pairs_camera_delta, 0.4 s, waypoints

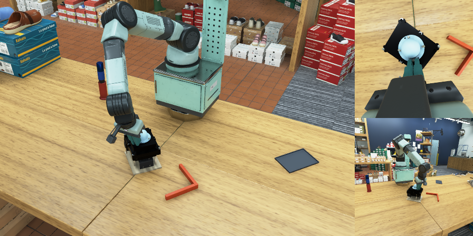R -156 86 1351, 15 59 80, 91 23 -34, 6. Camera 973, 0 -82 -57

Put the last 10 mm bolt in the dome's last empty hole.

position x=+0 y=+2 z=+1 grip=-6
